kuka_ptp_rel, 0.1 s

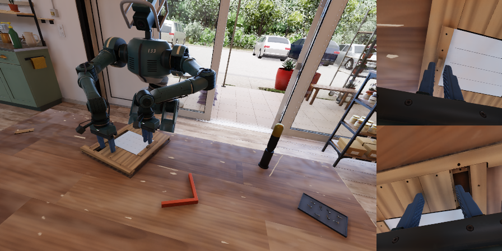R joints 78 -3 -92 44 -95 78 61, 566 27 45, 1 6 -100, -23 -97 -6, 56. L joints 86 39 -99 91 -92 80 38, 495 194 79, -2 1 -100, -23 -97 0, 16. Torso joints 352. Base. Camera 1100 490 563, -85 -15 -51, -23 97 8

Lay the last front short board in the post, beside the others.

R: PTP_REL {A1 0.96, A2 2.79, A3 0.19, A4 3.60, A5 0.27, A6 0.90, A7 -0.74}
R: GRIP(61.5)
L: PTP_REL {A1 0.00, A2 -0.10, A3 -0.01, A4 -0.10, A5 0.01, A6 0.03, A7 0.01}
